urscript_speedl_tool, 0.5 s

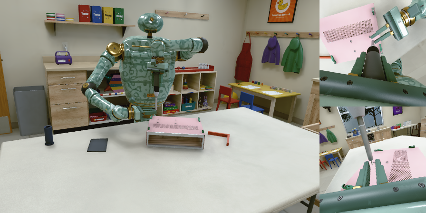R -16 437 1302, 95 0 31, 31 0 -95, 14. L -4 279 1310, 0 100 -1, -87 1 49, 33. Base. Camera 600, 1 30 95, 100 -4 0

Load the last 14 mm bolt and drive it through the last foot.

speedl(in_tool([0.013, -0.015, -0.083, -0.02, -0.40, 0.18]), a=5) # right
rq_move(223) # right
speedl(in_tool([0.000, -0.030, -0.004, 0.00, 0.00, 0.00]), a=5) # left
rq_move(255) # left
set_base([0.000, 0.000, 0.000])
